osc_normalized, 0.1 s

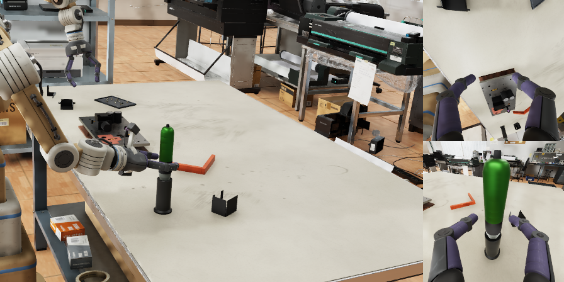R 415 -502 900, 91 33 -26, 34 -94 0, 58, tips 0 -37 146, 0 37 147. L 437 309 903, 17 -24 -96, 97 -13 20, 68, tips 0 43 146, 0 -42 147. Base. Camera -152 -1813 1457, 44 83 -33, 89 -44 8

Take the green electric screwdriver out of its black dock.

[0.000, 0.000, 0.000, 0.000, 0.000, 0.000, 0.23, 0.000, 0.013, 0.000, 0.000, -0.013, 0.000, 0.000, 0.000, 0.000, 0.000, 0.000, 0.000, -0.08, 0.000, 0.000, 0.000, 0.000, 0.000, 0.000, 0.000, 0.000, 0.000]
